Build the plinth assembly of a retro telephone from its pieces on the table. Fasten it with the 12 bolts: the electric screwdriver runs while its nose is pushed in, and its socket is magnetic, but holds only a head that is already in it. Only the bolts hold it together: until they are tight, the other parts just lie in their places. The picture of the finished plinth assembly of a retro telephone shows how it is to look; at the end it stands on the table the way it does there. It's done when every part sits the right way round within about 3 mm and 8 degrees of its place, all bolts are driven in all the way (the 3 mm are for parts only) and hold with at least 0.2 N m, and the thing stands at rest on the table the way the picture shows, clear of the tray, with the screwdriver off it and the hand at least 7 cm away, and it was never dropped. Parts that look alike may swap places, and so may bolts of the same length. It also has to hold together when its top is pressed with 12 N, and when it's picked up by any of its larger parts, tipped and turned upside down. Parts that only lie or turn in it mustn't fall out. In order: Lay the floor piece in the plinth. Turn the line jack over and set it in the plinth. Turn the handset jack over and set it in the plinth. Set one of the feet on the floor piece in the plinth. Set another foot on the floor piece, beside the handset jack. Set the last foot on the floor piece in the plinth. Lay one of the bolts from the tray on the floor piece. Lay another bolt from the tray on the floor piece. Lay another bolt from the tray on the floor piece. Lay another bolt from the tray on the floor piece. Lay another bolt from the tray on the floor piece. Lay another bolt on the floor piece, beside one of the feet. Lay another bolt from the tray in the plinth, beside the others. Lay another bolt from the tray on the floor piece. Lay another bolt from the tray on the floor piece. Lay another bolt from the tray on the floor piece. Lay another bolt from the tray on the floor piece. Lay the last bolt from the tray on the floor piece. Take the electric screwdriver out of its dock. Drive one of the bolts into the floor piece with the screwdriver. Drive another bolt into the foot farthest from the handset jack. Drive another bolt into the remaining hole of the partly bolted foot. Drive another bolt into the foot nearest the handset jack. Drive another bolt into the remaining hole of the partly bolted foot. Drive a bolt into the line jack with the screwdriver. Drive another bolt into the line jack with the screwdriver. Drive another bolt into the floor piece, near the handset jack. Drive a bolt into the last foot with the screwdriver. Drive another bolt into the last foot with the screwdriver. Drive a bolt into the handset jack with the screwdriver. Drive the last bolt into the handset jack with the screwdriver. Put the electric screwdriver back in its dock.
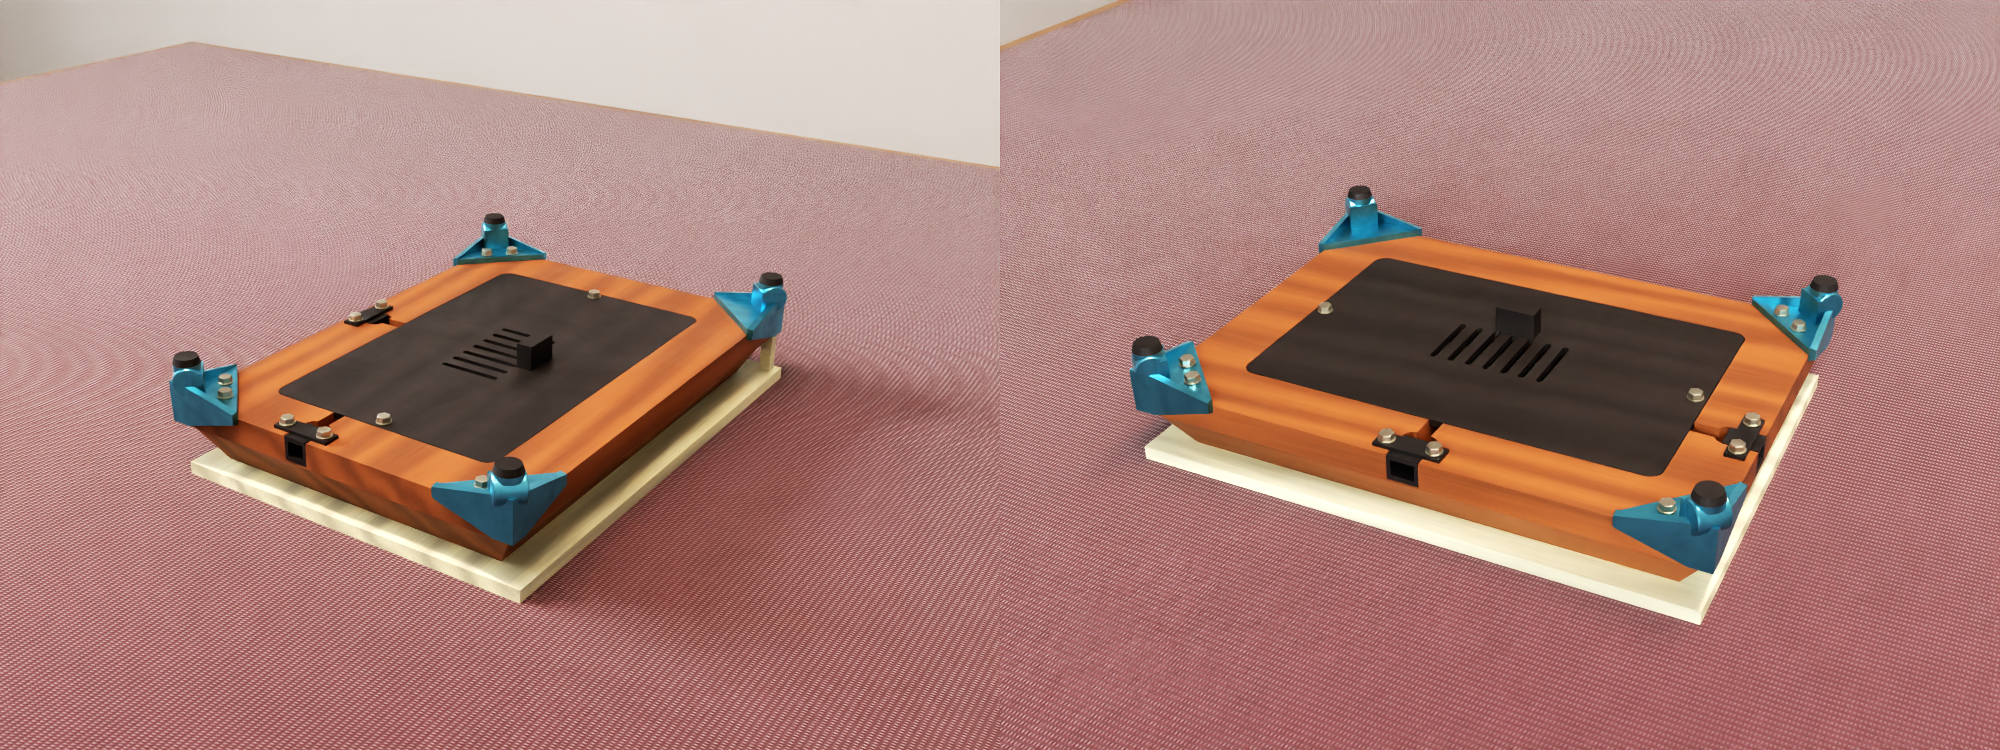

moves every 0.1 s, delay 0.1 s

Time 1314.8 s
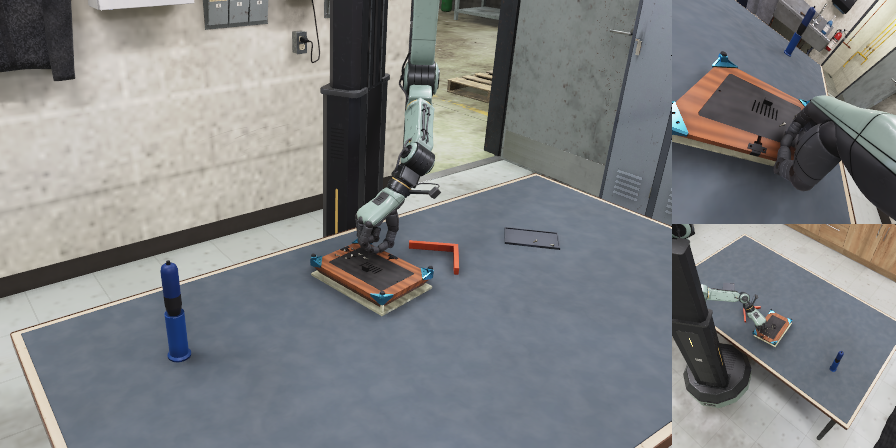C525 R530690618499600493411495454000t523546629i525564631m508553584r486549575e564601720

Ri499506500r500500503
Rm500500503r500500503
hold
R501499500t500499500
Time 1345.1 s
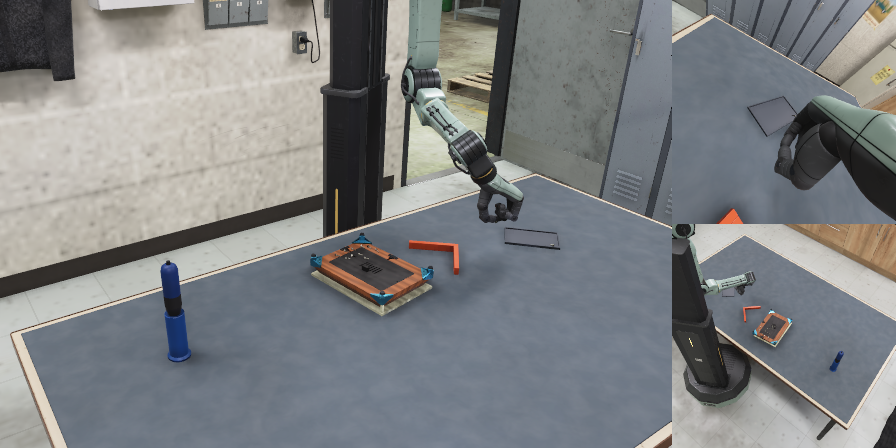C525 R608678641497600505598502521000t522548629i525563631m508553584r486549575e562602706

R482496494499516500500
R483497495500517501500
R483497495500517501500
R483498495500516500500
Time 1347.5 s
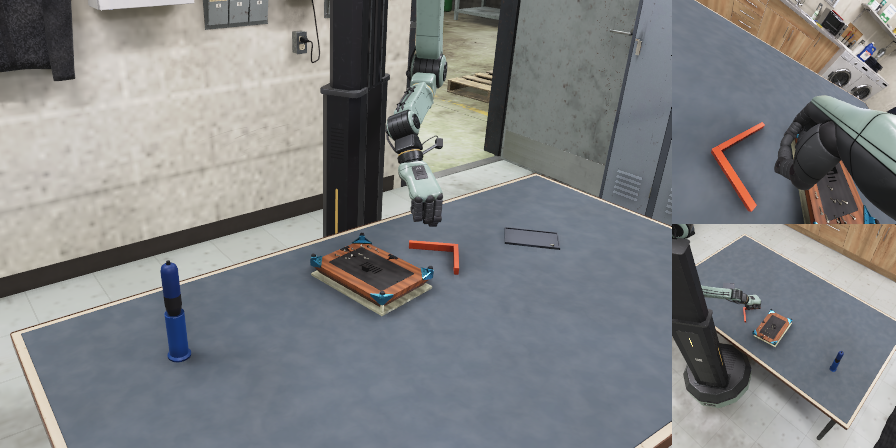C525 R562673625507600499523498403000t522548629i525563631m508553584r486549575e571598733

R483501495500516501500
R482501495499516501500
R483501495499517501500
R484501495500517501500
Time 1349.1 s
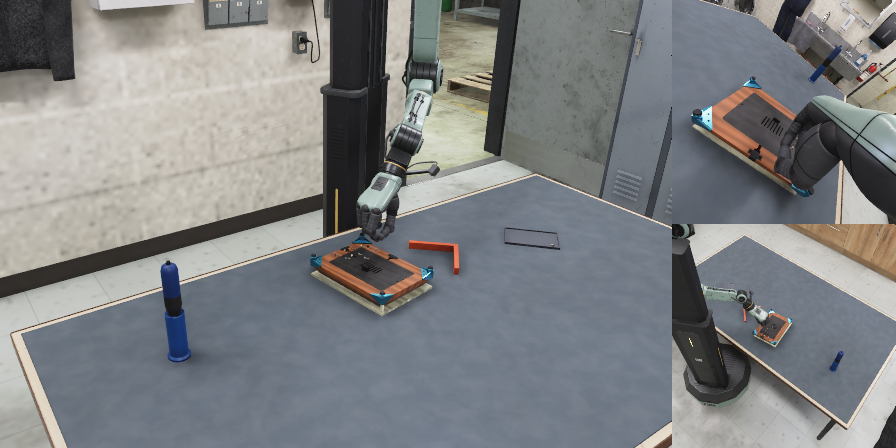C525 R531680615502600493429496430000t523548629i525563630m508553584r486549575e567600725

R499505500
hold
hold
hold
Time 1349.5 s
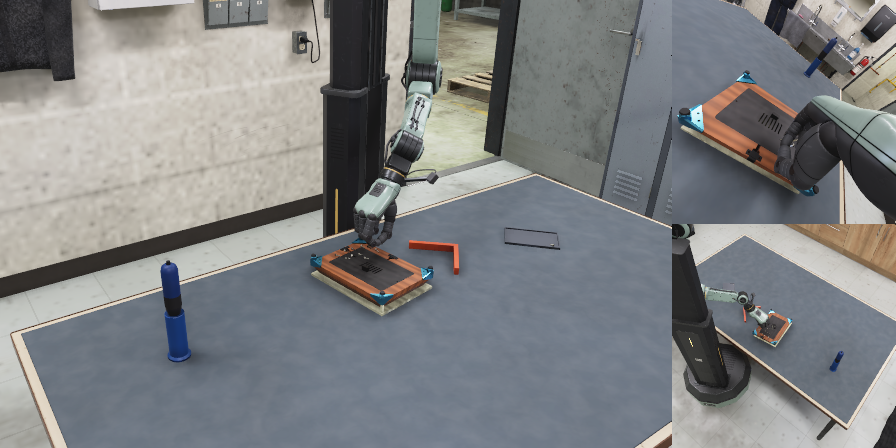C525 R530683615501600492426495433000t523548628i525563631m508553584r486549575e566600723

hold
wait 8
Rt499501500
hold
hold
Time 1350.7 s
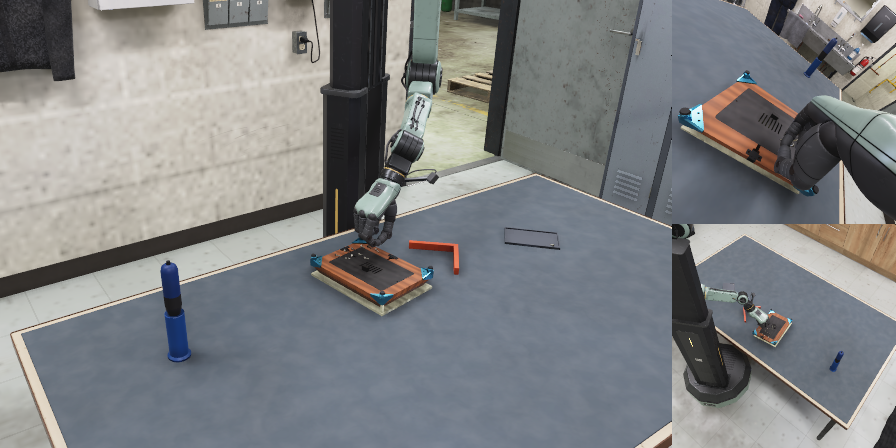C525 R530683615500600493426495433000t523548629i525563631m508553584r486549575e566600723

Rt500501499
hold
hold
hold
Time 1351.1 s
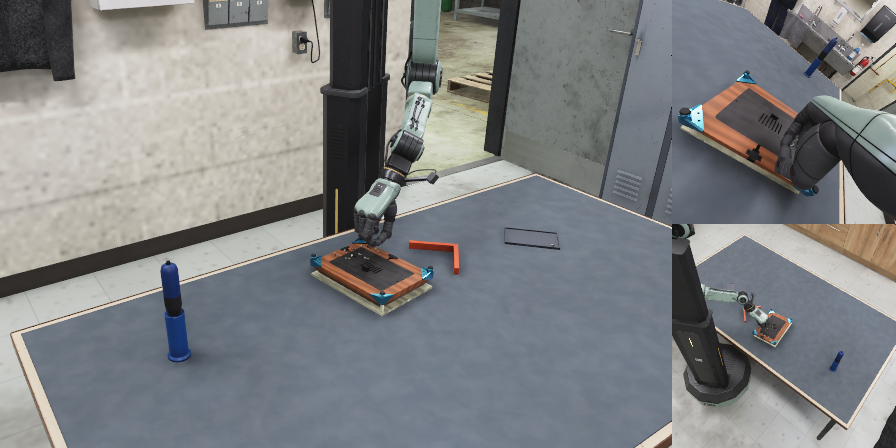C525 R530683615500600493426495433000t522548629i525563631m508553584r486549575e566600723

hold
Rt501501500
hold
Ri500498499
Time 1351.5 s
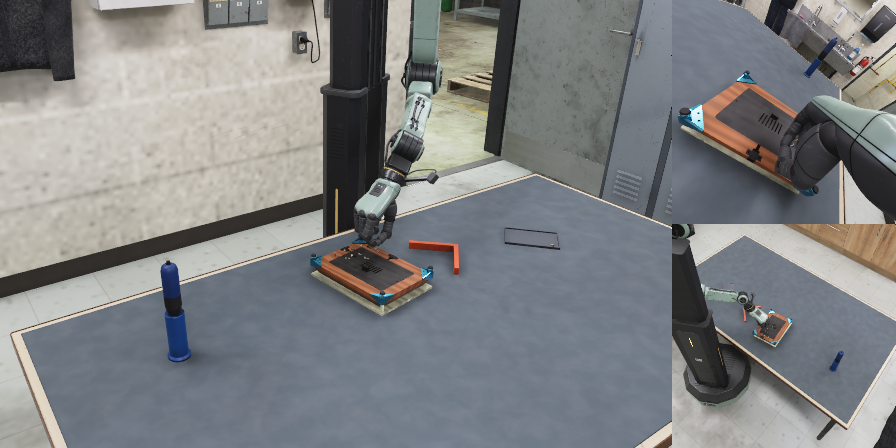C525 R530683615500600493426495433000t522548628i525563631m508553584r486549575e566600723

hold
hold
hold
hold
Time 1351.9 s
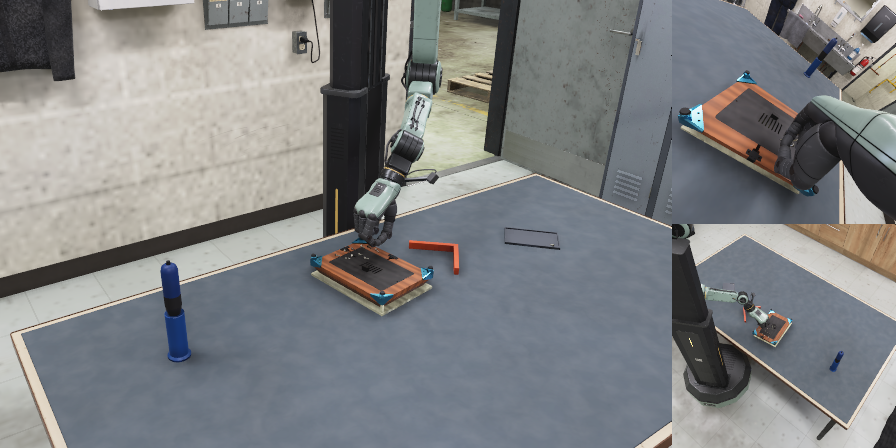C525 R530683615500600493426495433000t523548629i525563631m508553584r486549575e566600723

hold
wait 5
R500506500
R499515500
R499516500
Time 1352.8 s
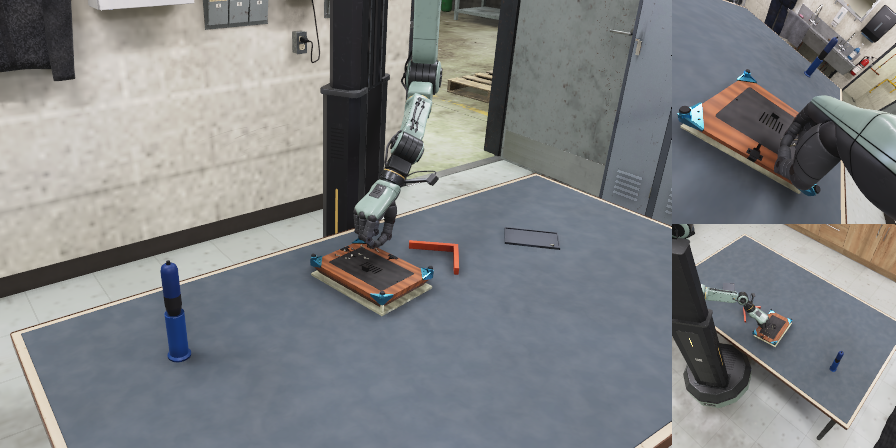C525 R530685615500600493426495433000t523548629i525563631m508553584r486549575e566600723

R500511499
R500507499
R500505500
R500503501
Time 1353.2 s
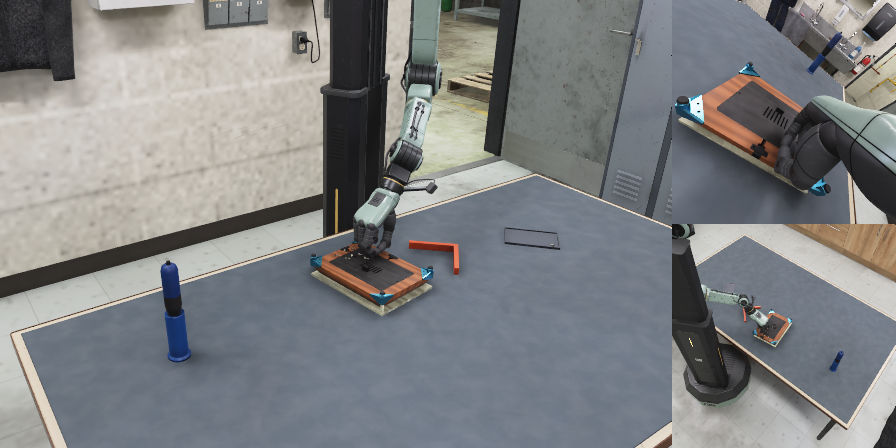C525 R530689615500600493426495433000t523548629i525563631m508553584r486549575e566601721

hold
R500500500
hold
hold
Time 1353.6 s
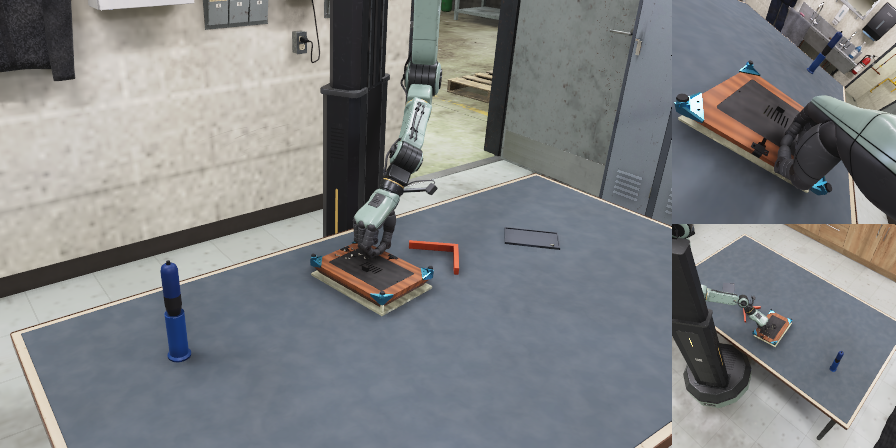C525 R530690615500600493426495433000t523548629i525563631m508553584r486549575e565601721

Ri500499499
hold
Rt500499500i500501500
hold
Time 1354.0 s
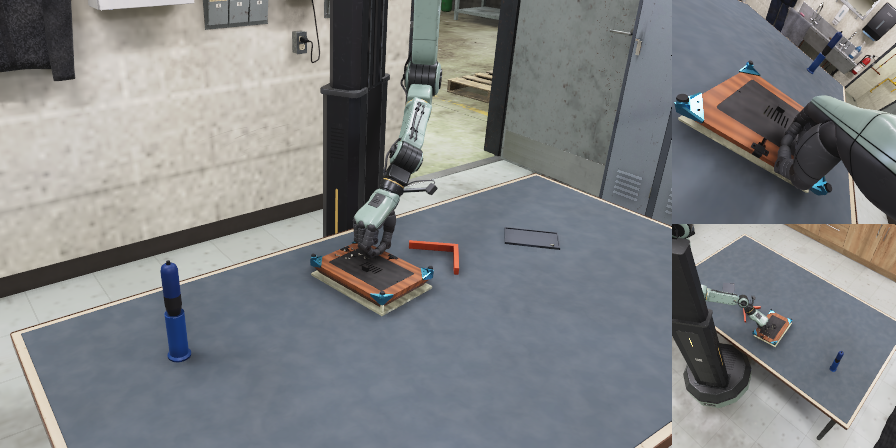C525 R530690615500600493426495433000t523548629i525563630m508553584r486549575e565601721

Rt500498500i500501500
Rt500496500i499505500m500500502r500500502
Rt500494500i499507500m500500503r500500503
Rt500496500i499506500r500500503
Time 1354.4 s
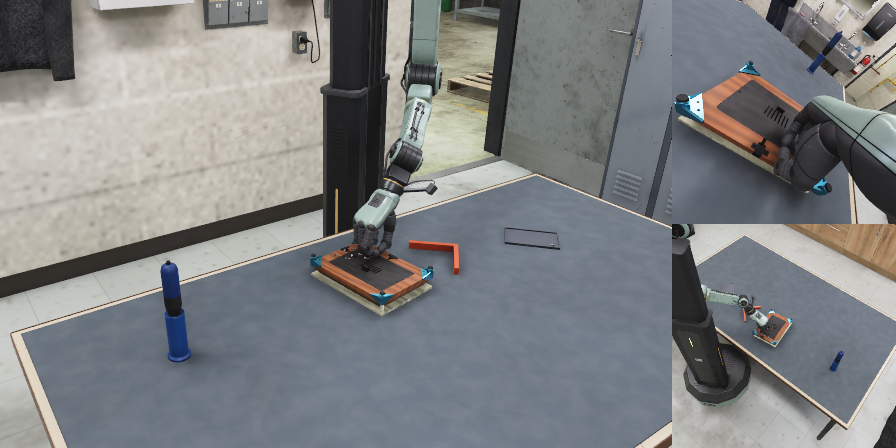C525 R530690615500600493426495433000t523545629i525567630m508553585r486549576e565601721

Rm500500503r500500502
hold
Rm500500502r500500501
R500497500
R500494500
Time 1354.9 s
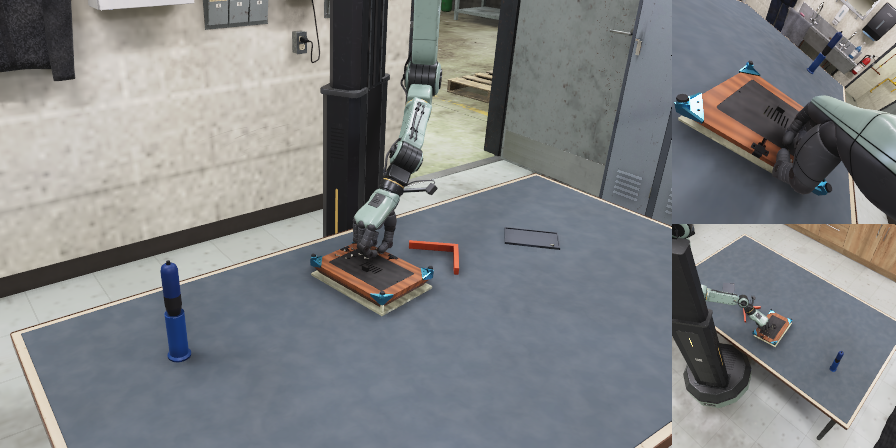C525 R530690615500600493426495433001t523542629i524571631m508553589r486549579e565601721

R498491503
R495489505
R493490506
R493492506
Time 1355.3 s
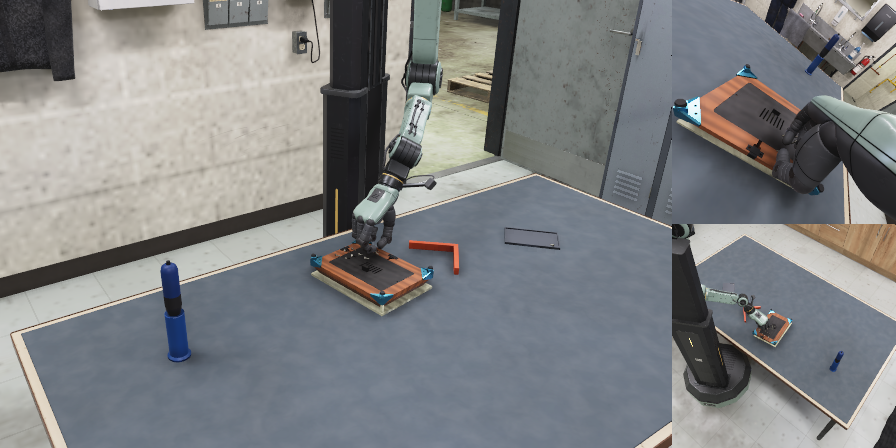C525 R529686616500600493426495433001t523542629i524571631m508552589r486549580e566601723

R496495504
hold
hold
R500500500
hold
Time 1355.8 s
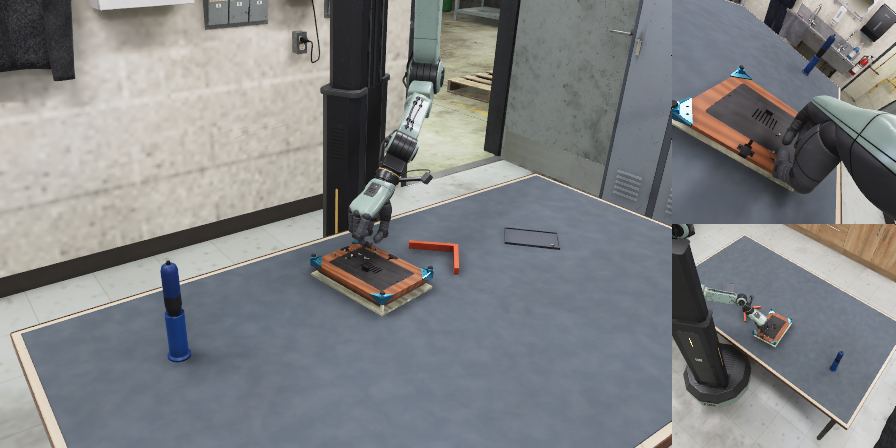C525 R527684617500600493426495433001t523542629i524571631m508552589r486549580e567600724

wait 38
R501499501t500502500i500499500
R506495502501497500500t500505500i501495500
R514490503503493499500
R523489504504489499500t500504500i501495500
R530492504505485499500t499504500i500495500
